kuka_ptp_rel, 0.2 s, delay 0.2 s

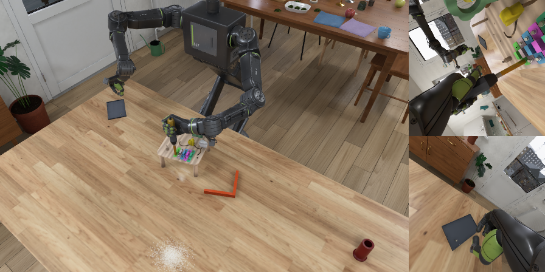R joints 101 29 -114 88 -97 105 -28, 503 -242 892, 0 0 -100, -11 -99 0, 2, tips 18 35 107, 19 59 108, 6 44 74, -10 40 66, -22 39 59. L joints 59 36 -33 59 115 -70 -149, 666 212 993, 83 -47 -30, 51 86 7, 0, tips 65 -96 79, 21 -30 72, 5 -28 61, -12 -27 55, -27 -34 64. Torso joints 371. Base. Camera 1253 895 1890, -55 -43 -71, -60 80 -2

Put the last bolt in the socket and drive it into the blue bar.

R: PTP_REL {A1 -2.32, A2 0.04, A3 -1.64, A4 0.88, A5 -3.94, A6 -3.67, A7 -1.98}
L: PTP_REL {A1 -0.03, A2 0.03, A3 0.01, A4 0.07, A5 0.01, A6 0.02, A7 0.02}
